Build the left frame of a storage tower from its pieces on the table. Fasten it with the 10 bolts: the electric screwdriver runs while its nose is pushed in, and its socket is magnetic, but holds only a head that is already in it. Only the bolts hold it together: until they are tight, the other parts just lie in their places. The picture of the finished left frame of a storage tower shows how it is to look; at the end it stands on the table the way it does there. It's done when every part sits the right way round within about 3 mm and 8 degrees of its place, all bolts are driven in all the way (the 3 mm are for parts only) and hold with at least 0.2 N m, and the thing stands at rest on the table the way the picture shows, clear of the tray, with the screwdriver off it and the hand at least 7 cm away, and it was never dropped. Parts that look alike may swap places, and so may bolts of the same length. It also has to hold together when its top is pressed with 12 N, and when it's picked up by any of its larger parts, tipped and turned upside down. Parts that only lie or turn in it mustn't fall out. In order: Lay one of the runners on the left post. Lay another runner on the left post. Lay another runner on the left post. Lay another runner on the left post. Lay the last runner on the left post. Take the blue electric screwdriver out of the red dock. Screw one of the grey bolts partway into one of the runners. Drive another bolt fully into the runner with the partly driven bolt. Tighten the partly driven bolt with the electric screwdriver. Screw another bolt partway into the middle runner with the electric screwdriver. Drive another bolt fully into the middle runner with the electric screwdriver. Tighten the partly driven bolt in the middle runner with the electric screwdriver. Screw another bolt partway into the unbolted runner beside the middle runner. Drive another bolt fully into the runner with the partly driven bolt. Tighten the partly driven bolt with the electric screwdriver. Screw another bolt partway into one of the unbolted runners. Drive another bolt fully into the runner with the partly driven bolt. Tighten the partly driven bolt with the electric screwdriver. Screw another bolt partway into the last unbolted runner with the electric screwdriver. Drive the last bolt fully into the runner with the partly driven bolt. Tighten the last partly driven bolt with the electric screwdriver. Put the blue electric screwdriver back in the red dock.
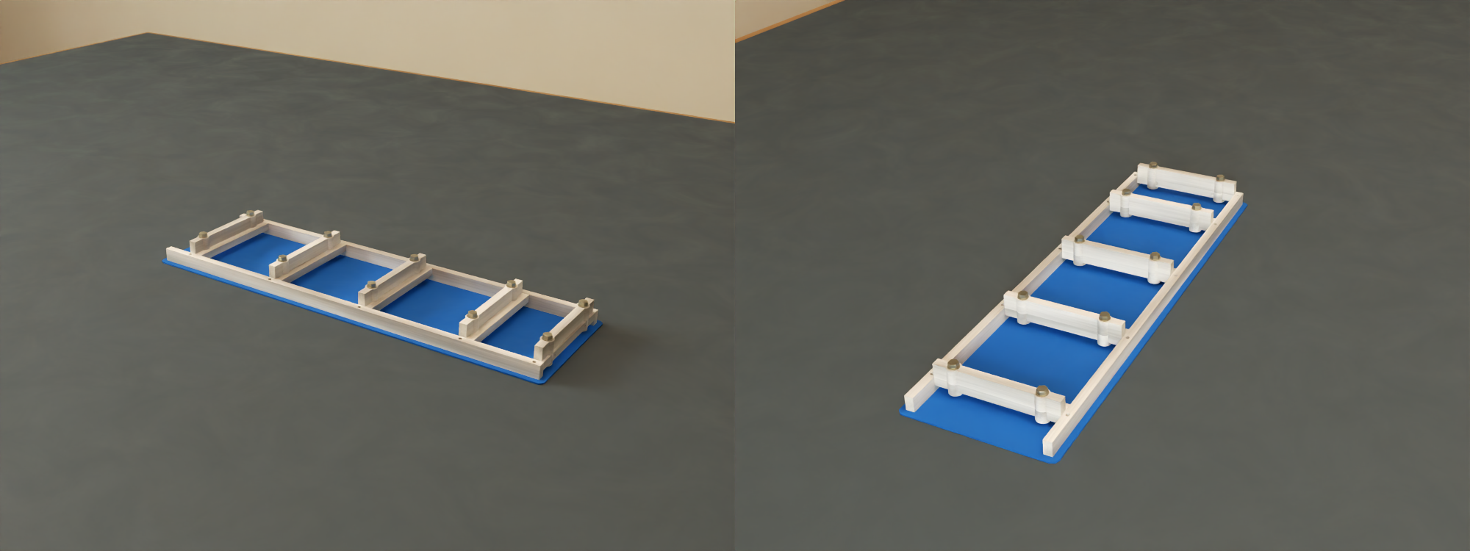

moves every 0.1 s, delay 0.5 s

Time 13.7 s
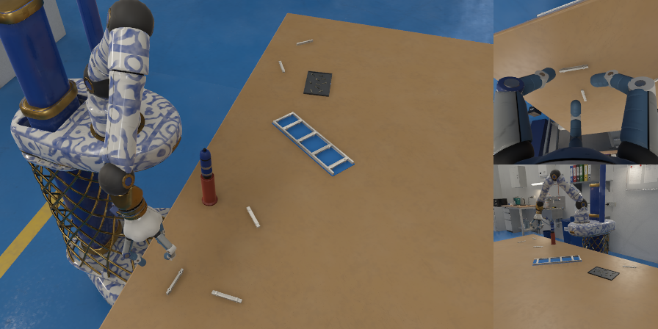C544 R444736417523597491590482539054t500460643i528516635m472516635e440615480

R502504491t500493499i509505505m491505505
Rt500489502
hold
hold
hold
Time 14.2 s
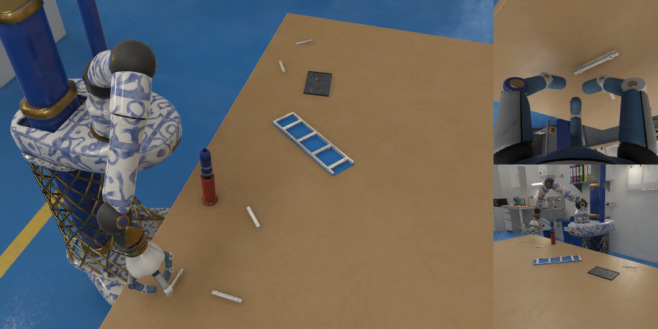C544 R446750403530594487595472514017t500478632i512507624m487507625e441630464

hold
hold
hold
hold
hold
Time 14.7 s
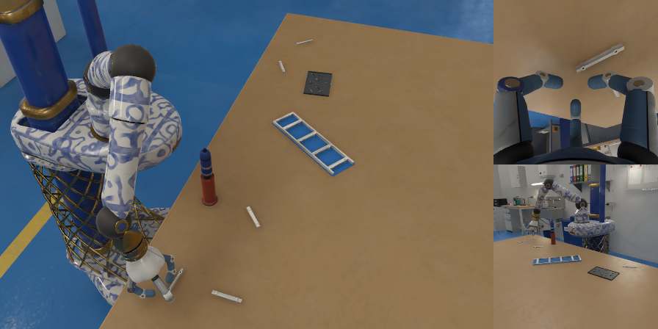C544 R446751401531594486595470511041t500471632i525514632m475514632e440631463

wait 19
Rt500502500i498499500m502499500
R501500501501503501500t500504499i497498499m503498499
R503500504503506503500t500507497i492496496m508496496
R505501508506511506500t500512494i485492491m515492491
R507502511508516508500t500513494i484491490m516491490
R509504514510521511500t500514494i484491490m516490490
R510504515510524513500t500508498i491495496m509494496
R510506514508522513500t500489507i512507510m488508510
R508507512506519511500e530522516
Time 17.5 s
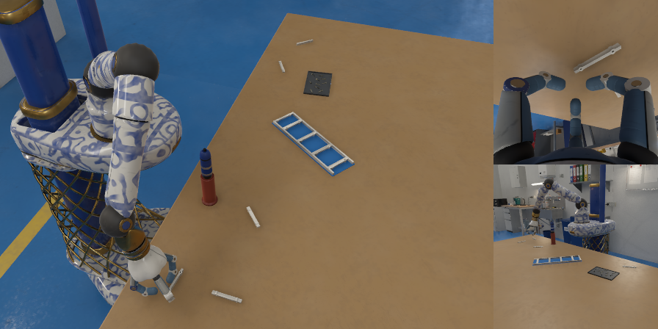C544 R447751402529595487596471507034t500475631i522512631m478513631e442632464

R505509507504513507500i512507508
R503510505502508505500
R502510502501504502500t500499501m498501501
R501508501
R500506500
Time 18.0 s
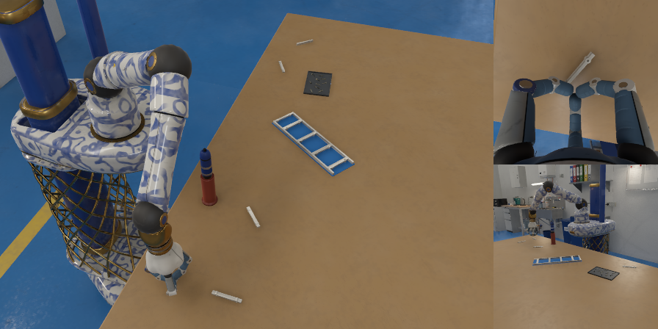C544 R451753410506600497594493466013t500483629i511507628m488507628e458638472

R500504500
R500502500
hold
R500500500
hold
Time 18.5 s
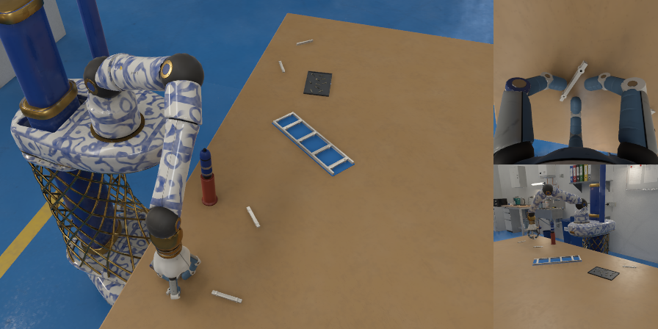C544 R453758412500600500590500456030t500477633i520511633m480512632e464644474

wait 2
R500500500
R500501500
R500501501
R500501501
R500501501
hold
R500501500
R500501500
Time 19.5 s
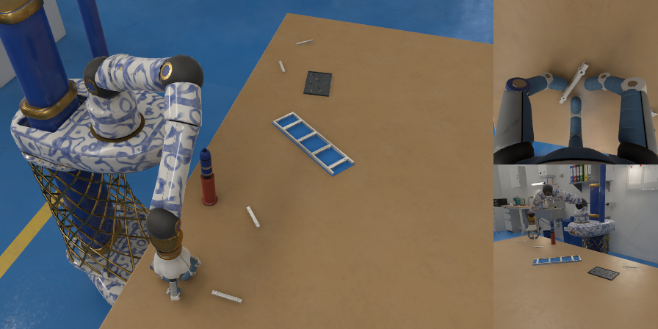C544 R453759412501600500590499456030t500477633i520511633m480512632e464645474

R500501500
R500501500
R500502500
R500500500
hold
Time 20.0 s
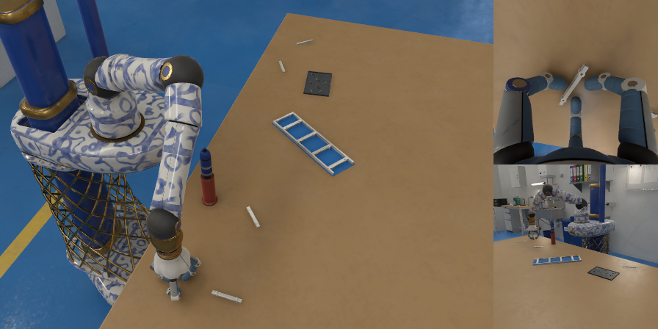C544 R453760412501600500590499456030t500477633i520511633m480512632e464645473

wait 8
Rt500501500
R499501500t500505500i496498500m504497500
R499502501
R499503501t500504500i496498500m504498500
Rt500503500i496498500m504498500
Ri496498501m504498501
Rt500503501i497498501
Rt500503501i496498501m504498501
Rt500504500
Rt500500499i498498499m502499499
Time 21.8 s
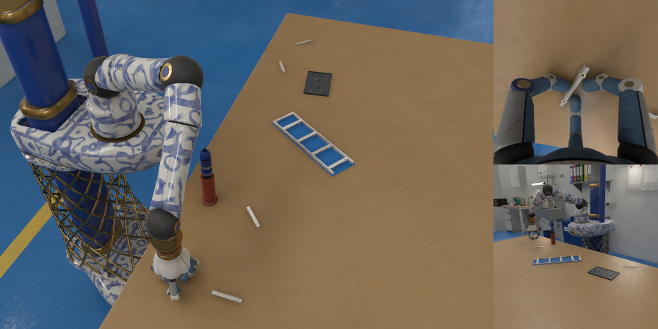C544 R452760412501600500590499456021t500482632i516510632m484509632e464645473

Rt500502498i496497497m504497497
Rt500504497i494496495m507496495
Ri495497497m505497497
Rt500504499
Rm502497499
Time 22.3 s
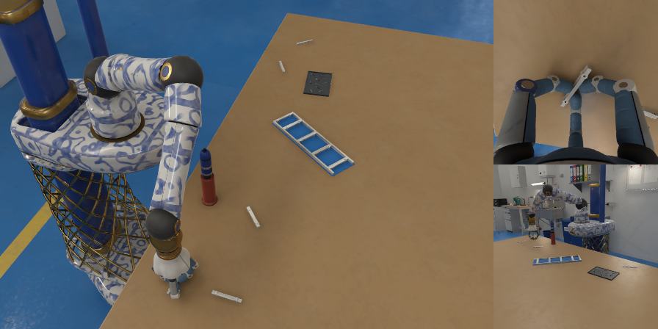C544 R452760412501600500590499456010t500486632i511507632m489507632e464645473

R500500500i497497498
R500499500t500504499m503496498
R500498499t500505498i497496498
R501496500
R501494500
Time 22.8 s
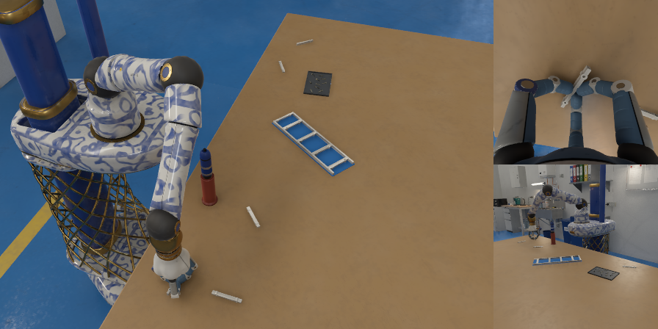C544 R452760412501600500590500456004t500487631i508505630m493505630e464646473

R500493500
R499492500m503495497
R499490500
R500489500
R500490500
R500493500
